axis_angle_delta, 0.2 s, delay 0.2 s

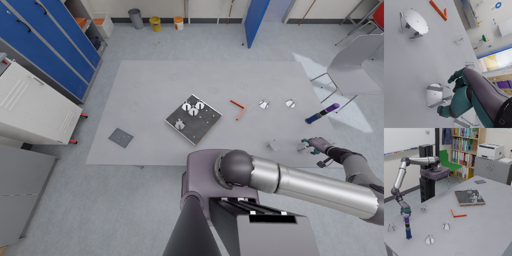R 241 -583 53, 12 -28 -95, 92 39 0, 44, tips 15 7 124, 15 87 125, 7 44 75, -10 40 66, -22 39 59. Base. Camera 0 151 850, 42 1 -91, 1 -100 0

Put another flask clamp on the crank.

position: 0.0 0.0 -0.2; rotation: -0.95 0.28 -0.12 0.1; gripper: 3.8; thumb: 0.0 0.7 0.0; index: 0.0 -0.7 0.0; middle: 0.0 0.0 0.0; ring: 0.0 0.0 0.0; little: 0.0 0.0 0.0
base: 0.0 0.0 0.0
